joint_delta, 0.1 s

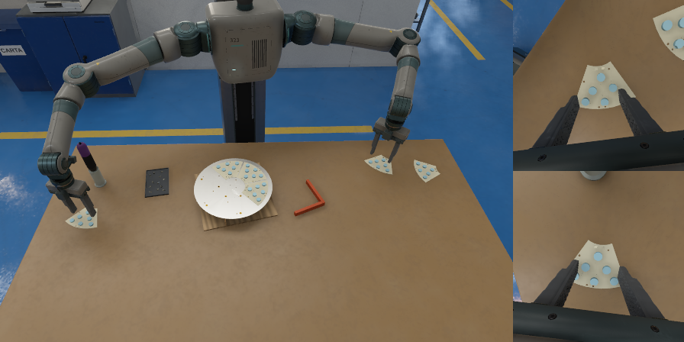R joints 75 73 -94 64 94 -72 14, 538 -722 39, 0 0 -100, 40 92 0, 70. L joints 69 76 -85 106 81 -76 -19, 496 504 51, -1 -1 -100, 77 64 -1, 70. Torso joints 687. Base. Camera 1424 -226 1109, -66 13 -74, 20 98 0

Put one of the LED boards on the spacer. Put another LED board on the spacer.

R487492500485503514492500 L479498493479488529485500 B500500500
